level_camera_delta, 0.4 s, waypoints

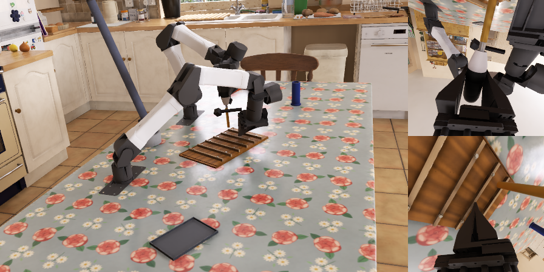R 93 597 1452, -7 89 45, -12 -46 88, 0. L 44 448 1491, -26 16 -95, 96 -6 -27, 36. Camera 1389, -3 38 92, 100 7 0

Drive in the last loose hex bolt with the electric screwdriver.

L497502502503499504490
